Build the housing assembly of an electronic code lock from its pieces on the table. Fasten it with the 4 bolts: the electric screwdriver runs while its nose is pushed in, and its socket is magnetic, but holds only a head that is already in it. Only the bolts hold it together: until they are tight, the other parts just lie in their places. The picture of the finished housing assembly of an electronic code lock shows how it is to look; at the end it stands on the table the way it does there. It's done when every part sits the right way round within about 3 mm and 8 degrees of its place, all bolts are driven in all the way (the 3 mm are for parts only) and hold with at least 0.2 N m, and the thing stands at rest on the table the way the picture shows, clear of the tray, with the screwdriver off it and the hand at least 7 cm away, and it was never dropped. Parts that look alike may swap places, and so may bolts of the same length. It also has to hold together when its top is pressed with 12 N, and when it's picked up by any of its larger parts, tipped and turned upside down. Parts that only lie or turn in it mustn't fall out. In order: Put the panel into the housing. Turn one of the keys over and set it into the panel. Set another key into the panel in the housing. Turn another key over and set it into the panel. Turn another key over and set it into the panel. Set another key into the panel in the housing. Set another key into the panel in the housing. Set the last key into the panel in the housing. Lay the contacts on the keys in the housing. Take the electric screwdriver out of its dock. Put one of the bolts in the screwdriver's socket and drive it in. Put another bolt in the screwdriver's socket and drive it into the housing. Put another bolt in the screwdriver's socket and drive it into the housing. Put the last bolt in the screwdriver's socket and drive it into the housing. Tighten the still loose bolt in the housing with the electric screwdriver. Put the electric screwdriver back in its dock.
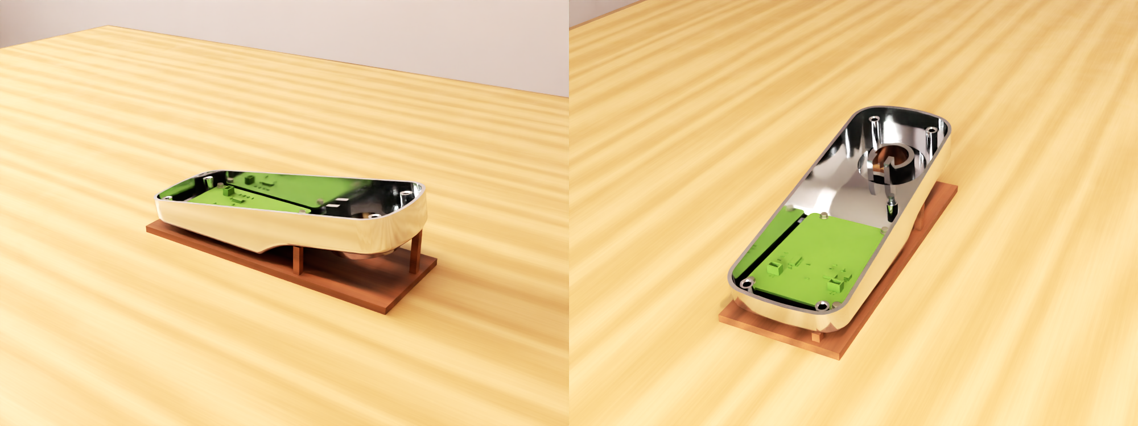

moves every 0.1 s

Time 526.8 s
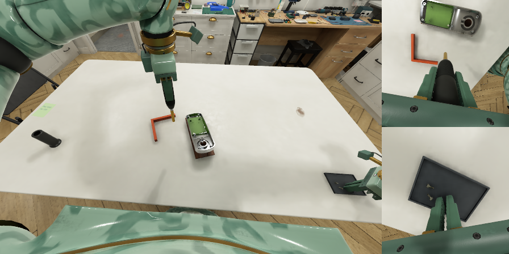C555 R652635276499600497583502556006e639531224 L483565325501600500521500402031e414523307

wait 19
R500500500
R500499502
R500499504
R500499505
R501499505
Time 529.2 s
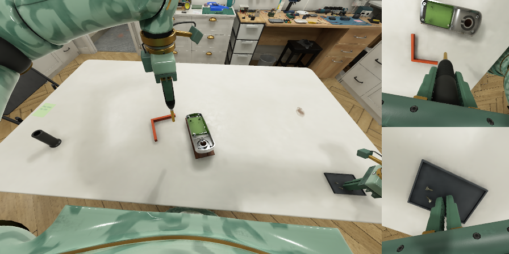C555 R652635278499600497583502556006e639532225 L483565325501600500521500402031e414523307

R501499505
R501500505
R500500504
R500500504
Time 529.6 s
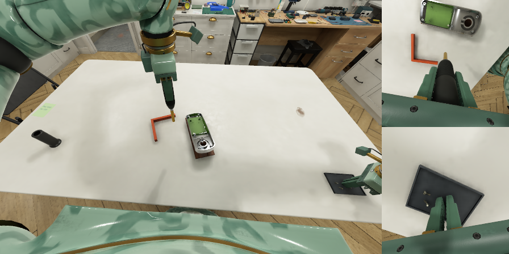C555 R653635280499600497583502556006e639533225 L483565325501600500521500402031e414523307

hold
R500499501
hold
R500499500500500500508
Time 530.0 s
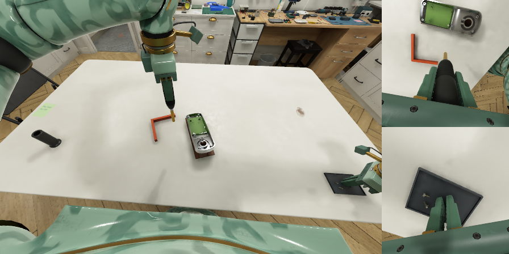C555 R653635280499600497583502556006e639534226 L483565325501600500521500402031e414523307

hold
hold
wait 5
R500498499
R500495499
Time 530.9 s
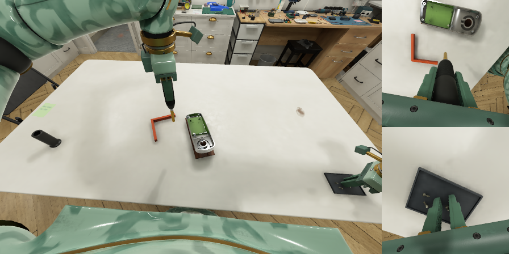C555 R653635280499600497583502556014e639534226 L483565325501600500521500402031e414523307

R500491500
R500490500
R500491499
hold
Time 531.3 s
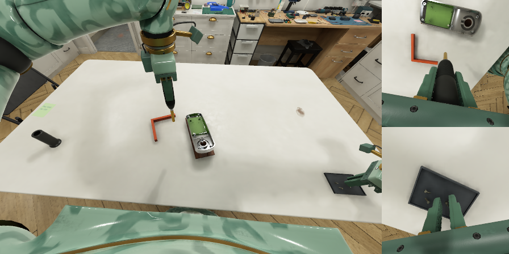C555 R653631280499600497583502556014e639532225 L483565325501600500521500402031e414523307

hold
hold
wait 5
R500499500500500500508
R501495499
